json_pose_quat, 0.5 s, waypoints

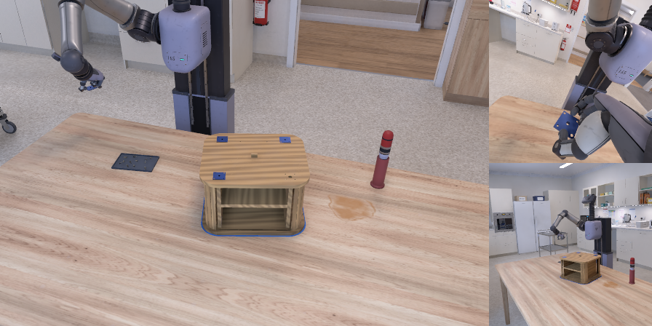R 358 -231 243, -16 -43 -89, -93 36 0, 18, tips 14 18 91, 14 60 91, 5 38 53, -8 36 47. Base. Camera 1578 731 912, -79 -25 -56, -31 95 1
{"arm": {"position": [0.358, -0.231, 0.243], "rotation": [0.193, 0.549, -0.802, 0.133], "gripper": 0.018, "thumb": [0.014, 0.018, 0.091], "index": [0.014, 0.060, 0.091], "middle": [0.005, 0.038, 0.053], "ring": [-0.008, 0.036, 0.047]}, "base": [0.000, 0.000, 0.000]}

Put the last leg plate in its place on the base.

{"arm": {"position": [0.358, -0.230, 0.243], "gripper": 0.003, "thumb": [0.014, 0.024, 0.089], "index": [0.015, 0.054, 0.088], "middle": [0.005, 0.037, 0.054]}, "base": [0.001, 0.088, 0.000]}
